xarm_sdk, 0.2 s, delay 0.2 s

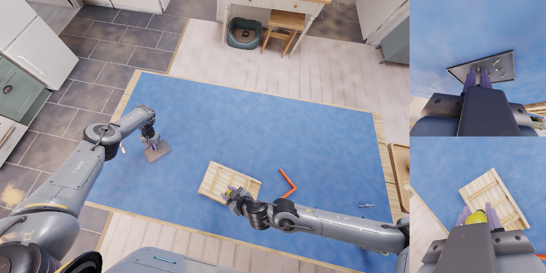R 252 -85 188, 27 42 -87, 84 -54 0, 36. L 423 373 20, -33 -7 -94, 20 -98 0, 13. Base. Camera 215 12 932, 35 8 -93, 21 -98 0
right.set_servo_cartesian([252.5, -85.2, 187.7, -179.8, -30.0, 57.3])
right.set_gripper_position(329)
left.set_servo_cartesian([423.2, 372.5, 20.0, 179.9, 19.8, 11.4])
left.set_gripper_position(119)
base.move(0.0, 0.0, 0.0)

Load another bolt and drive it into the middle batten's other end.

right.set_servo_cartesian([252.4, -85.1, 188.5, -179.9, -30.2, 57.3])
right.set_gripper_position(2)
left.set_servo_cartesian([416.7, 372.0, 33.2, 179.7, 9.9, 11.3])
left.set_gripper_position(282)
base.move(-0.1, -0.2, 0.0)
